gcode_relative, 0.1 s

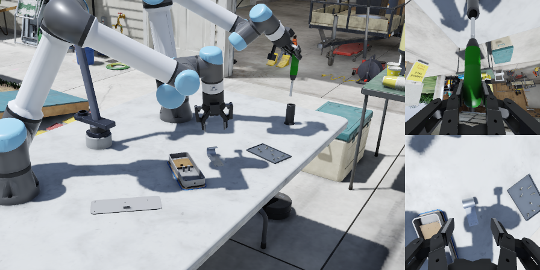R 429 165 135, -5 21 -98, 78 62 9, 67. L 507 654 318, 28 70 -66, -92 38 2, 32. Camera 1243 -1134 758, -51 76 -40, 83 56 2

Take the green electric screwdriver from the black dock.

T1 G91 G1 X4.8 Y-5.1 Z12.2 A2.8 B1.3 C-2.8 S72.4
T2 G91 G1 X0.6 Y-12.4 Z6.3 A-0.8 B1.1 C-3.1 S22.0
